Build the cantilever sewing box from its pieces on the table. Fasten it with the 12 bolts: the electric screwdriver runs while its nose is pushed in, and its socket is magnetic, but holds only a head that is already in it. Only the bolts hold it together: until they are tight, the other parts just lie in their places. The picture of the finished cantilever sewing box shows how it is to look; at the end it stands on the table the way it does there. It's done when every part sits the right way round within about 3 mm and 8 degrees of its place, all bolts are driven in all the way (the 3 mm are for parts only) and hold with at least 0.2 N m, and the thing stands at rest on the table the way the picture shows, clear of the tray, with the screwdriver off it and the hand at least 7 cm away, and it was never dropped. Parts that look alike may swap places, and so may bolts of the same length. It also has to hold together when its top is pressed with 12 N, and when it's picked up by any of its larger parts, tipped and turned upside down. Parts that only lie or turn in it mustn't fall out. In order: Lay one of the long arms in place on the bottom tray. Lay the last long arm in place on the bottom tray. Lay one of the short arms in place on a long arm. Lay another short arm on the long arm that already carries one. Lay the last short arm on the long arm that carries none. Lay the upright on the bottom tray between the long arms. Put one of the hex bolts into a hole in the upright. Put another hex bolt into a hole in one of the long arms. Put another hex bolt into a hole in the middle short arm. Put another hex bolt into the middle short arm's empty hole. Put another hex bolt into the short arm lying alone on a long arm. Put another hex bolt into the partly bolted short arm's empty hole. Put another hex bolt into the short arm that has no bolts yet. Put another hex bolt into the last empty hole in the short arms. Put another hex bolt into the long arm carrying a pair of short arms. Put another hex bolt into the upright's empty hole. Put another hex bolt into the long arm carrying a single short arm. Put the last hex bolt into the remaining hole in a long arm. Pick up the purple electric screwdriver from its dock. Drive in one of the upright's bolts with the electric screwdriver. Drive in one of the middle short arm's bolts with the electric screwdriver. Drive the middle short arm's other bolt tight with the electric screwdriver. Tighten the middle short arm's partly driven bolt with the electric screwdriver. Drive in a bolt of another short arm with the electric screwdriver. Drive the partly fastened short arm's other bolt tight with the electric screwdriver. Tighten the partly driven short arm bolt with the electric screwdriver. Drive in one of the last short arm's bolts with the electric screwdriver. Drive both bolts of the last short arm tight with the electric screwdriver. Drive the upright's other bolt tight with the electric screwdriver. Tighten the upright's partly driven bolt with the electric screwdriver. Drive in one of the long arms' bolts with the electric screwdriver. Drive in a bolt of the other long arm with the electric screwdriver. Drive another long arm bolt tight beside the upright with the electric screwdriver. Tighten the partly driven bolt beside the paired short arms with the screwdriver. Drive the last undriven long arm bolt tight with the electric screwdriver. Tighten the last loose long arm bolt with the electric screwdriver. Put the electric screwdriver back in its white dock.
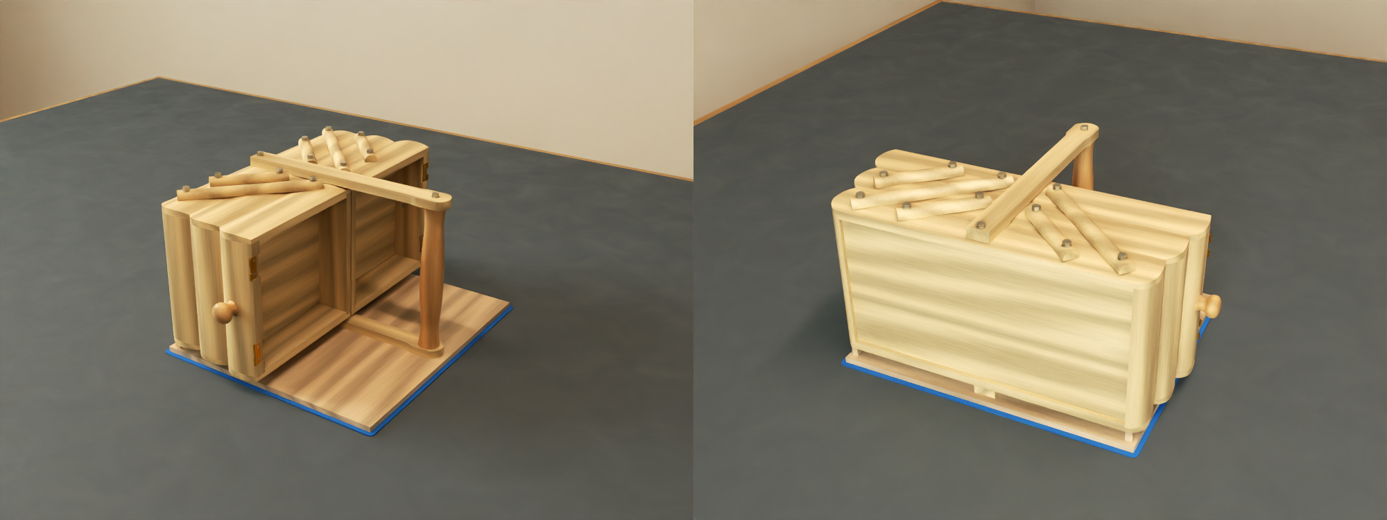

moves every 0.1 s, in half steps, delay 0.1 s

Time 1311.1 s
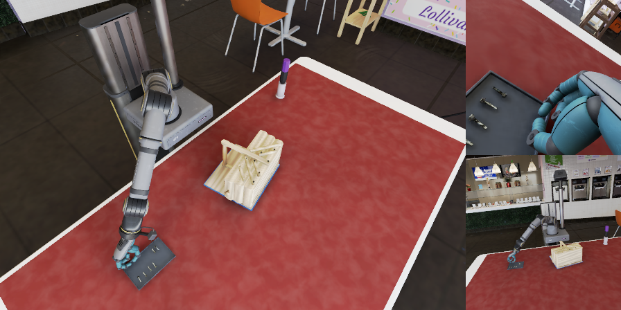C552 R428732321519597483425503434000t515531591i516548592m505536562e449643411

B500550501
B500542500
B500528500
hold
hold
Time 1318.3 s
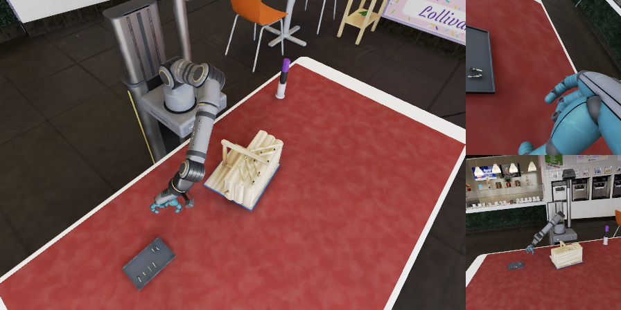C552 R452718360501599486400502502038t513505596i513575598m505536562e487640441

R541508594515580497500t500499501
R535518584515574495500
R531524569514564495500
R522530546512548495500
R512532526507532496500
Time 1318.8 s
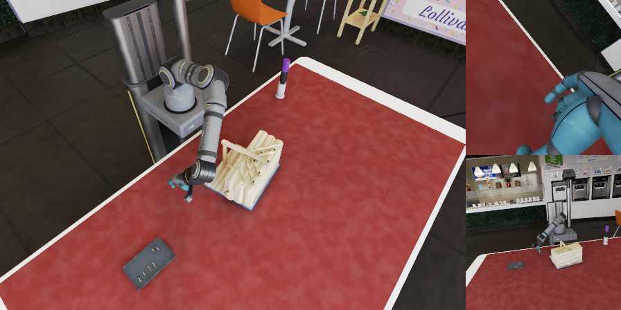C552 R461719381498600497418500557040t513503598i513576598m505536562e490643441

R505526512
hold
R500502502500502500500
R500500500
hold
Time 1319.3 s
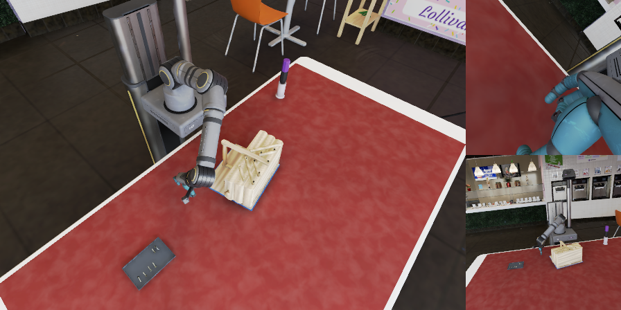C552 R463724384499600500427500568040t513503598i513576598m505536562e489645439

hold
hold
B501497500
B505488500
B509476500
B514464499
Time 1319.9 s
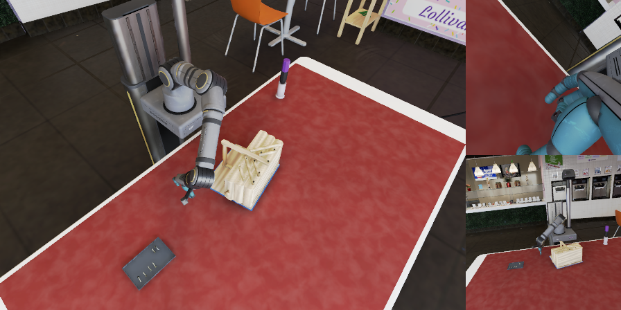C552 R462724382499600499427500569040t513503598i513576598m505536562e488645438

B518455499
B521447499
B523441499
B524438499
B524438499
